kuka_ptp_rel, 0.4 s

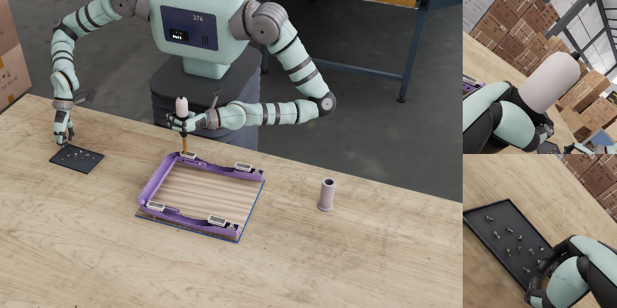R joints 6 61 -21 120 56 -70 60, 399 -315 22, -9 5 -99, 99 6 -9, 3, tips 15 29 91, 15 51 91, 6 37 62. L joints 4 43 -39 131 16 -9 110, 337 31 181, 1 -100 1, -100 0 4, 0, tips 13 -32 102, 17 -37 103, 4 -35 101. Torso joints 240. Base. Camera 1477 688 1132, -71 -28 -64, -37 93 1

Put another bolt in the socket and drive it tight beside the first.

R: PTP_REL {A1 -0.31, A2 -0.40, A3 0.05, A4 -0.50, A5 -0.67, A6 0.26, A7 0.33}
R: GRIP(2.5)
